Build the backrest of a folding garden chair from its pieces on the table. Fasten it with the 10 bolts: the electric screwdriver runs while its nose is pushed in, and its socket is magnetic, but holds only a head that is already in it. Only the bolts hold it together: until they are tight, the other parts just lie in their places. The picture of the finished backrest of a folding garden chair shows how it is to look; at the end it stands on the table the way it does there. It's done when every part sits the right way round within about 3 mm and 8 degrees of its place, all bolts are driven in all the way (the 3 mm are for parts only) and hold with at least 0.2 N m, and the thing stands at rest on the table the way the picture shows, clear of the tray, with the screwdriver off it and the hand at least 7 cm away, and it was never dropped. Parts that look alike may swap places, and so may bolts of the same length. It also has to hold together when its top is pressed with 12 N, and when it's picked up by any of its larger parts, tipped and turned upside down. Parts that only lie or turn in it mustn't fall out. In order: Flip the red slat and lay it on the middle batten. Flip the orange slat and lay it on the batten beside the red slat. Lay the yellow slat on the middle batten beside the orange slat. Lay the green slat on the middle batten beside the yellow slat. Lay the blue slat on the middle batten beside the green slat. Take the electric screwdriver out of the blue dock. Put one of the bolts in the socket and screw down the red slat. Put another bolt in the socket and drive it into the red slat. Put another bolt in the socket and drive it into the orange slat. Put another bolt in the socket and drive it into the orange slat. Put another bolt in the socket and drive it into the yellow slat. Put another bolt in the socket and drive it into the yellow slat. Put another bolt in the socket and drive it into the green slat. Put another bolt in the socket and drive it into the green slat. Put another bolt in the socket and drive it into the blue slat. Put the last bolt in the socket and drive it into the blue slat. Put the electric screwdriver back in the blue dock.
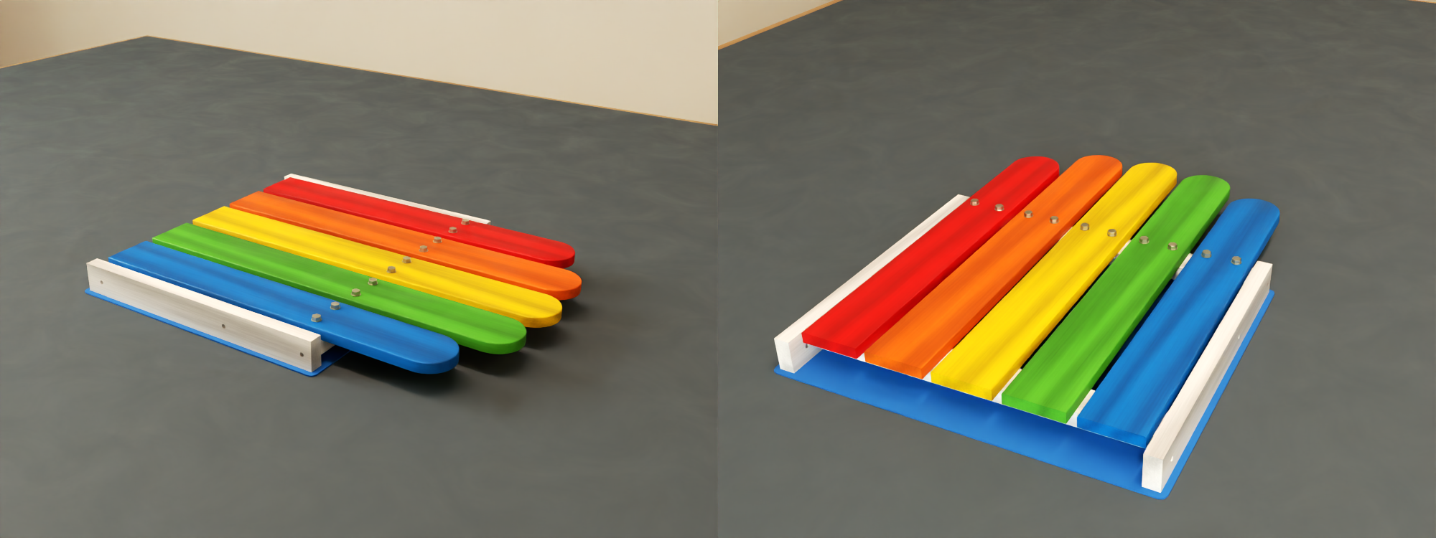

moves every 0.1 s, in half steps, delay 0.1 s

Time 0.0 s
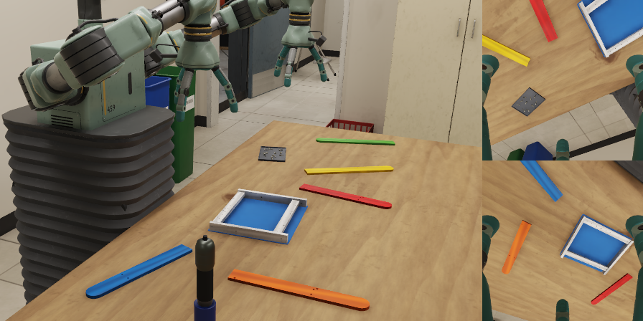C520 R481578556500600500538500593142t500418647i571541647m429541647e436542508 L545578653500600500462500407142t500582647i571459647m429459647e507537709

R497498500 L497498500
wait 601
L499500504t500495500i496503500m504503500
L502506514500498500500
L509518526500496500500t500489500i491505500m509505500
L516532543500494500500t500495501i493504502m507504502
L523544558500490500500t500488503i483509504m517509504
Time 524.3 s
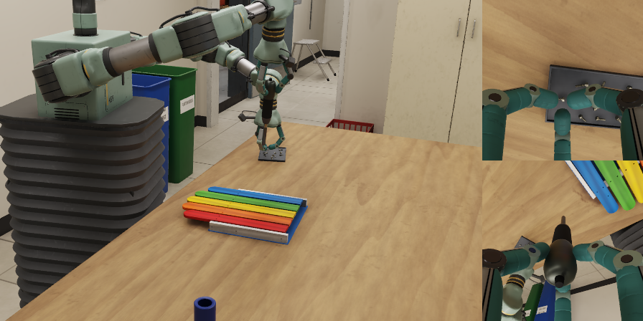C520 R526584644498597523400498498028t500476644i518511643m482511643e480539582 L530656726500600500446500584012t500514633i512493633m487493633e475573768

B503534510
B502523507
B502512504
hold
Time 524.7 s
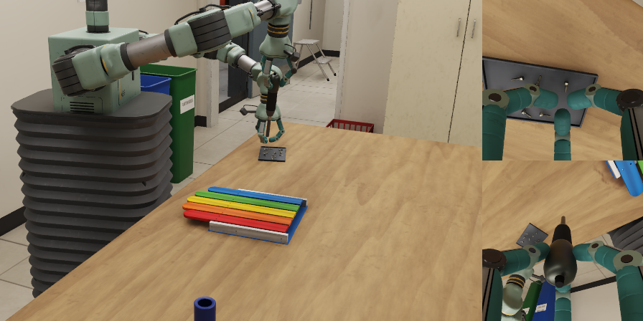C520 R529584660497597523400498495028t500476644i518511643m482511643e484540593 L531656742500600500444500583012t500514633i512493633m487493633e475573780

hold
hold
hold
hold
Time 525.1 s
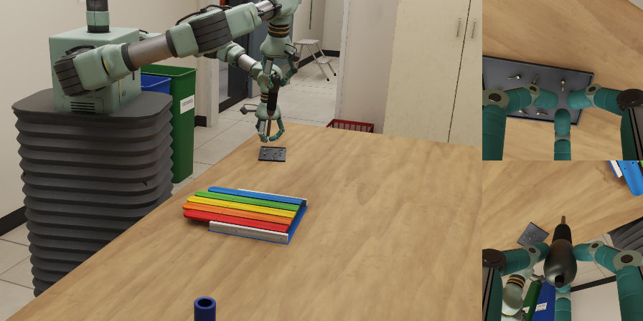C520 R529584659497597524400498495028t500476644i518511643m482511643e484540594 L531655741500600500444500583012t500514633i512493633m487493633e475573780

hold
hold
hold
hold
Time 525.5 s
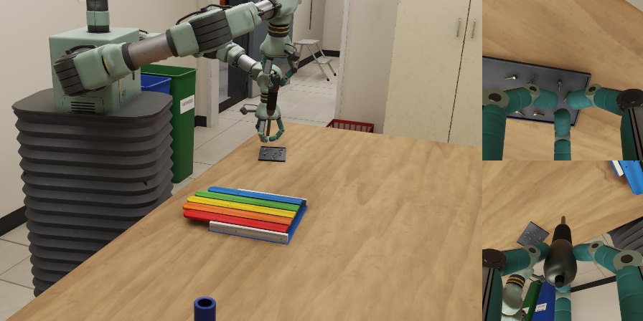C520 R529584660497597523400498495028t500476644i518511643m482511643e484540594 L531656742500600500444500583012t500514633i512493633m487493633e475573780

Rm518489489
hold
hold
hold
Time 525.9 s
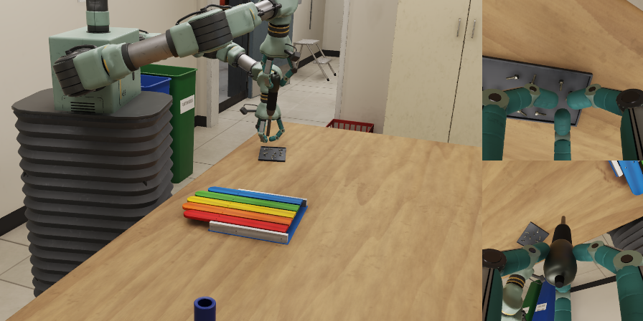C520 R529584660497597523400498495028t500476644i518511643m482511643e484540594 L531656742500600500444500583012t500514633i512493633m487493633e475573780

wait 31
L497498498
L500504497
L500510497502498501500
Ri483491491 L502520497504498501500
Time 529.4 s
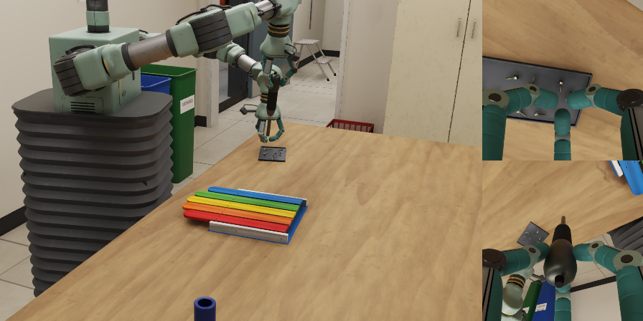C520 R529584660497597523400498495028t500476644i518511643m482511643e484540594 L531656742500600500444500583012t500514633i512493633m487493633e475574779

L502526497504496501500
L502528497504498501500
L502524497503498502500
L500520497
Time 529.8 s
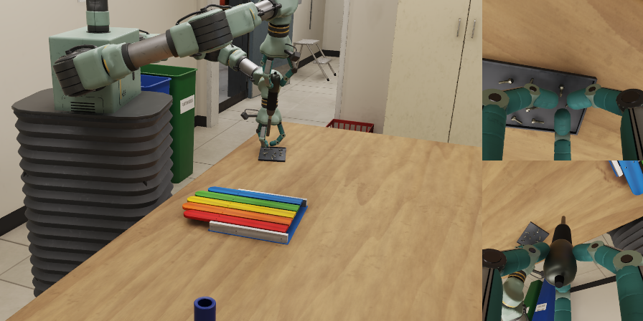C520 R529584660497597523400498495028t500476644i518510643m482511643e484540594 L532661741499600503443498582012t500514633i512493633m487493633e478576777

L498516499
L497510498
L500506497
hold
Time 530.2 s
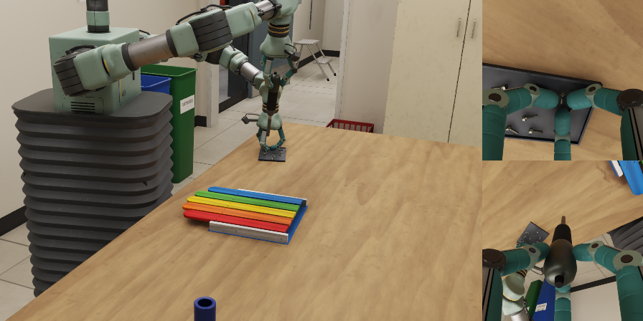C520 R529584660497597523400498495028t500476644i518510643m482511643e484540594 L532665741498600503442496582012t500514633i512493633m487493633e478578776

hold
Li500499500
hold
R497496498
Lt500495500i496502500m504503500
hold
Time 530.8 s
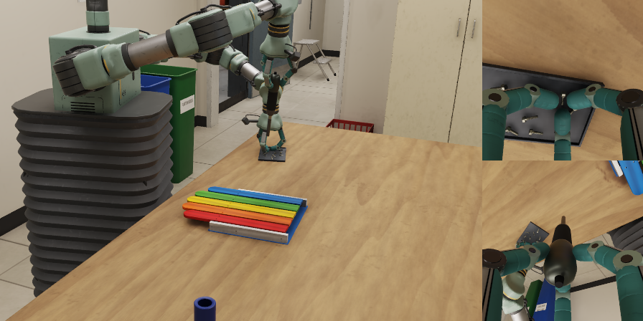C520 R529584660497597523400498495028t500476644i518510643m482511643e484540594 L532665741499600503442497582012t500514633i512493632m488493632e479578776

Lt500495500i496502500m504502500
Lt500495500i496502500m504502500
Lt500495500i496502500m504502500
Lt500500499i500500501m504502500
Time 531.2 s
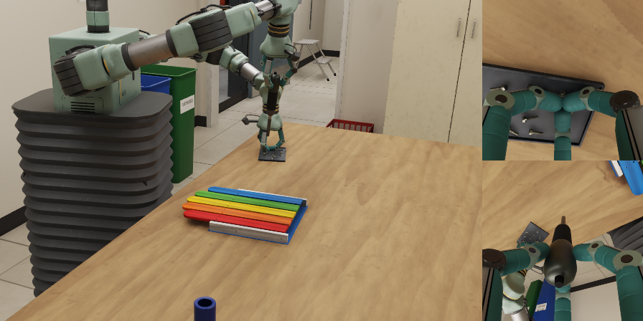C520 R529584660497597523400498495028t500476644i518510643m482511643e484540594 L532665741499600503442497582000t500507633i507496632m493496633e479578776

L496498499t500498498i498502498m502501498
L497496500t500497497i496503496m504503496
L497490500
L498482499t500496498i495503497m504503497
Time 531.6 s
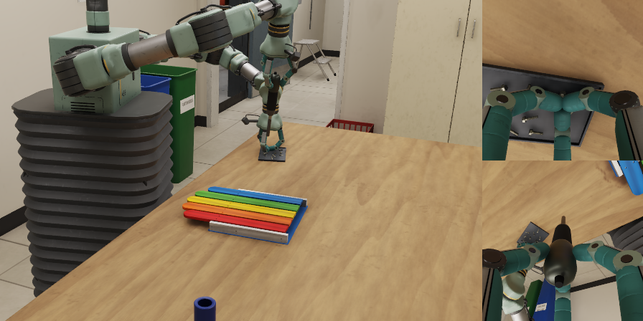C520 R529584660497597523400498495028t500476644i518510643m482511643e484540594 L532665741498600503442496582000t500508633i507496633m493496633e478578776

Ri484491491 L498476496
L498468496
L497464498
L497466498
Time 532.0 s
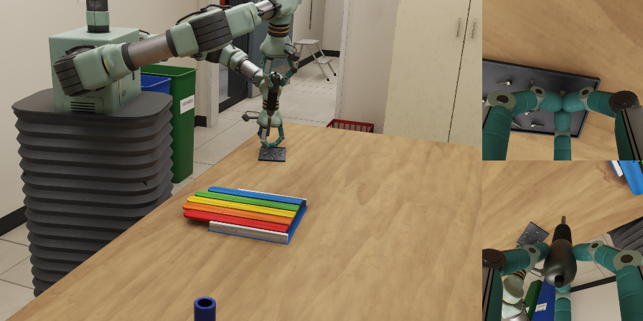C520 R529584660497597523400498495028t500476644i518510643m482511643e484539594 L532660741499600503442497582000t500507633i507496633m493496632e478576777

L496474499
hold
L498490499
hold
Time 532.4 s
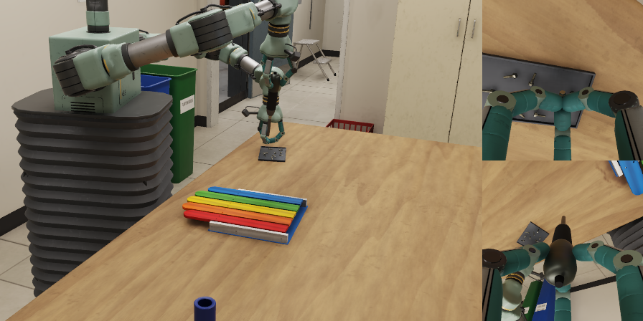C520 R529584660497597523400498495028t500476644i518510643m482511643e484539594 L532657741499600503442497582000t500507633i507496633m493496632e478574777

hold
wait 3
Ri483492491
hold
hold
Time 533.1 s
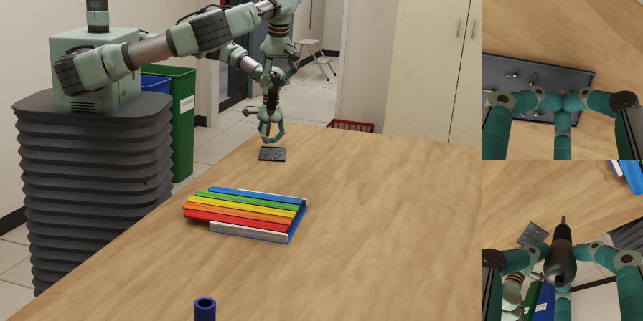C520 R529584660497597523400498495028t500476644i518511643m482511643e484540594 L532657741499600503442496582000t500507633i507496633m493496632e478574777

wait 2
Rt499513494
Rt499513494
Rt499513494
Rt499513494
Rt499513494
Rt499513494 L497494498500502500500
Rt499513494 L497490498498506499500
Rt499513494 L496484495498518499500
Rt499513494 L497480493497538498500
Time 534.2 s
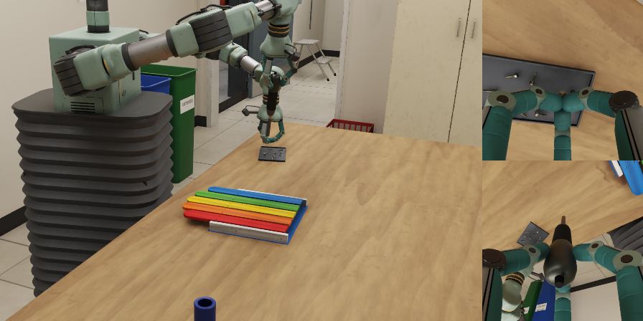C520 R529584660497597523400498495028t500476644i518511643m482511643e484540594 L532657741499600503444497583000t500507633i507496633m493496632e477574777

Rt499513494i484491491 L496478488494562498500
Rt499513494 L496476482492588497500
Rt499513494 L495478477491608496500
Rt499513494 L494480474490622493500e501482498
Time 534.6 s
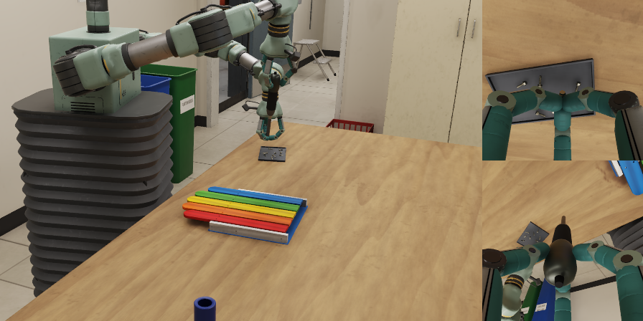C520 R529584660497597523400498495028t500476644i518510643m482511643e484540594 L532653739501600499482501598000t500507633i507496633m493496632e476572778

Rt499513494e503504507 L494482474490628493500
Rt499513494 L494480474491632489500e501484498
Rt499513494 L493486473490632486500
Rt499513494 L492478470488632482500
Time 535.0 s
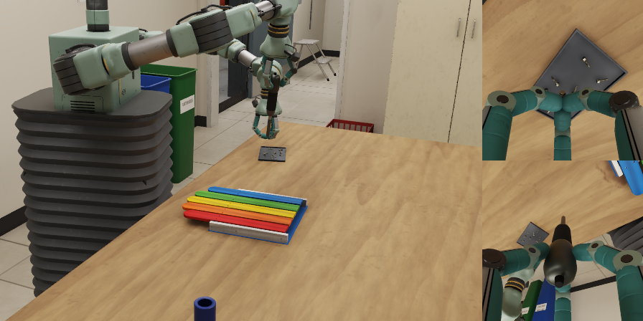C520 R529584660497597523400498495028t500476644i518510643m482511643e485539594 L531650733502600491565505576000t500507633i507496633m493496632e476569779

Rt499513494 L493478465488632479500
Rt499513494 L493474458487630474500
Rt499513494 L493472448483628468500
Rt499513494 L491472440481626464500
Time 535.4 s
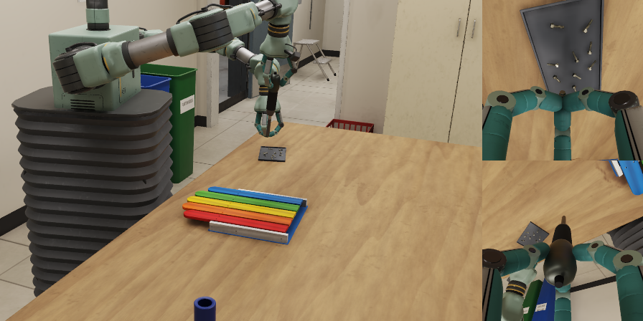C520 R529584660497597523400498495028t500476644i518510643m482511643e485539594 L530647727505598481599498515000t500507633i507496633m493496632e474568780

Rt499513494 L490472434479624458500
Rt499513494 L490470431479622451500
Rt499513494 L488470427479620443500e493510507
Rt499513494 L487472422476616437500
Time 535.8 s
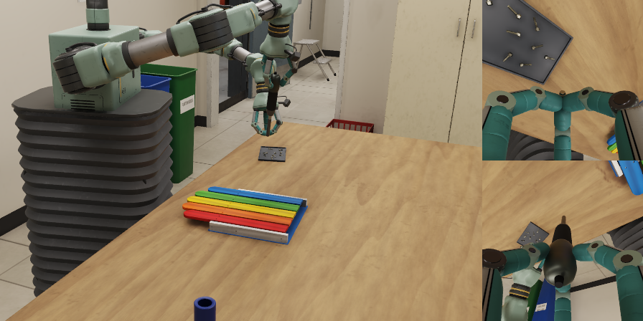C520 R529584660497597523400498495028t500476644i518510643m482511643e485539594 L529642714510592461571466438000t500507633i507496633m493496632e472570782

Rt499513494 L486472416475612431500
Rt499513494 L485478411476606424500
Rt499513494 L486482406475600418500
Rt499513494 L488488403474592413500m504503497
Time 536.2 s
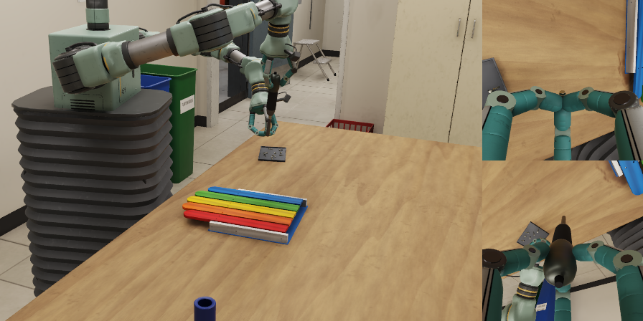C520 R529584660497597523400498495028t500476644i518510643m482511643e485539594 L527638698515578440498439421000t500507633i507496633m493496632e471574783

Rt499513494 L488494403475582411500
Rt499513494 L490500407476570417500
Rt499513494 L490504414479554429500
Rt499513494 L494506429484538447500
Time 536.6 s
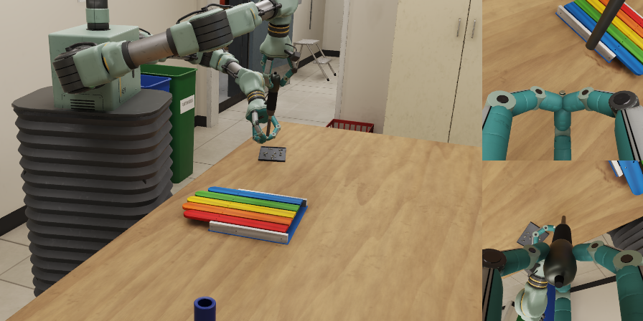C520 R529584660497597523400498495028t500476644i518510643m482511643e485539594 L526637681518559421436447445000t500507633i507496633m493496632e472585780

Rt499513494 L497508446489524463500
Rt499513494 L498508464e518522481
Rt499513494 L498506479
Rt499513494
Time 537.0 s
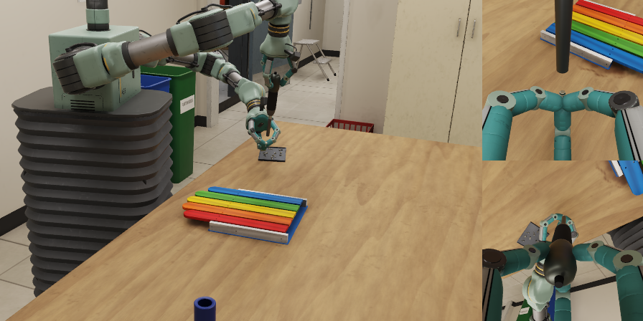C520 R529584660497597523400498495028t500476644i518510643m482511643e485539594 L526639673518552417423456455000t500507633i507496633m493496632e474590777

Rt499513494 L498494496500500500500
Rt499513494
Rt499513494
Rt499513494 L497498498
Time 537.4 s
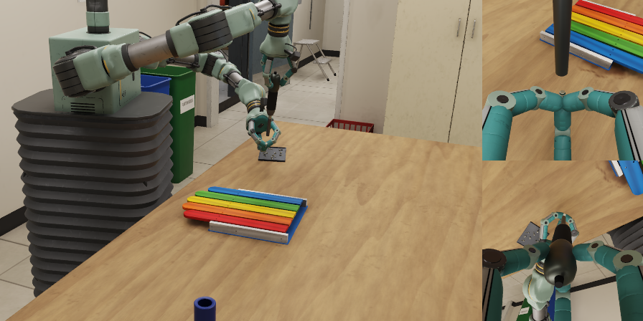C520 R529584660497597523400498495028t500476644i518510643m482511643e484540594 L526639673518552417422456455000t500507633i507496633m493496632e475590777

Rt499513494
Rt499513494i483492491
Rt499513494
Rt499513494
Rt499513494
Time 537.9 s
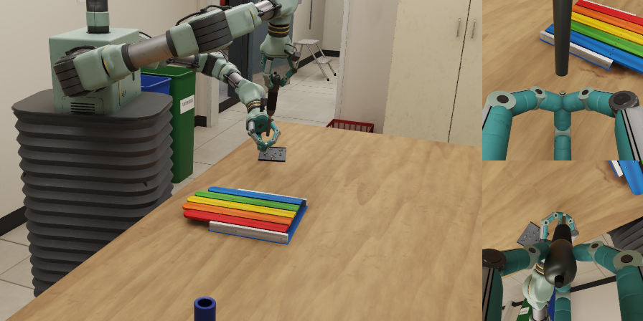C520 R529584660497597523400498495028t500476644i518511643m482511643e484540594 L526639673518552417423456455000t500507633i507496633m493496632e475590777

Rt499513494
Rt499513494
Rt499513494
Rt499513494
Rt499513494
Rt499513494
Rt499513494
Rt499513494i484491491
Rt499513494
Rt499513494
Rt499513494
Rt499513494
Rt499513494
Rt499513494
Rt499513494
Rt499513494
Rt499513494
Rt499513494
Rt499513494
Rt499513494
Rt499513494
Rt499513494
Rt499513494
Rt499513494
Rt499513494
Rt499513494
Rt499513494
Rt499513494
Rt499513494 L497496498
Rt499513494 L498490496500502497500
Rt499513494 L499484494499502494500
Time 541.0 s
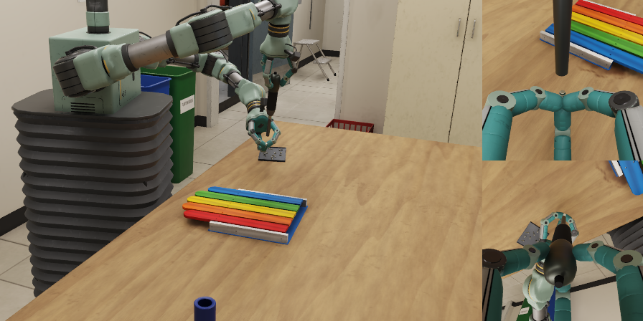C520 R529584660497597523400498495028t500476644i518510643m482511643e484540594 L526639673518552417422456455000t500507633i507496633m493496632e475590777

Rt499513494 L499478492499502492500
Rt499513494 L500474490499502492500
Rt499513494 L501474491497502493500
Rt499513494 L500478493499502494500
